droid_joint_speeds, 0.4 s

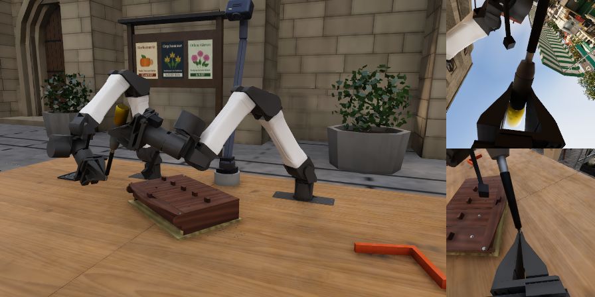R joints -17 10 125 35 34 99, 406 -230 103, 33 76 -56, 93 -37 5, 2. L joints 40 37 101 -78 54 31, 431 -158 245, 17 -90 41, 98 10 -19, 29. Camera 1119 433 368, -91 -37 -19, -38 93 1

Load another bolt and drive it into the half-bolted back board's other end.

[0.00, 0.00, 0.00, 0.00, -0.03, 0.00, 1.00, 0.00, 0.00, 0.00, 0.00, 0.00, 0.00, 0.68]
